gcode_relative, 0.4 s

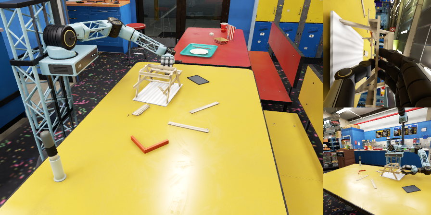R 632 276 120, 5 -100 -6, -1 -6 100, 1, tips 0 -14 176, 30 10 179, 0 10 179, -30 11 177. Base. Camera 826 -1326 729, -12 86 -49, 99 14 -1

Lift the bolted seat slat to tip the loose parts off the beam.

G91 G1 X0.2 Y2.0 Z-5.0 A-0.7 B0.0 C0.0 S0.0
